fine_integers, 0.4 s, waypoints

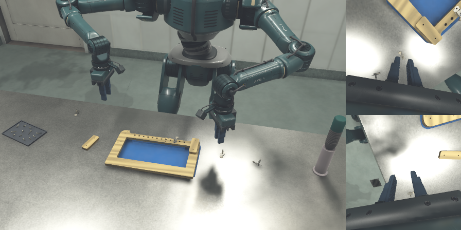R 381 -300 121, 0 0 -100, 100 0 0, 33. L 505 165 92, 0 0 -100, -87 -50 0, 16. Base. Camera 1362 201 832, -77 -18 -61, -23 97 0
38082,-30040,12149,22208,22194,21,3288,50503,16459,9198,27192,-15714,-58,1630,0,0,0

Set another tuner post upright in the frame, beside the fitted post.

38088,-30029,12143,22225,22197,22,3288,49189,18077,3417,27187,-15724,-54,1630,-2,0,2
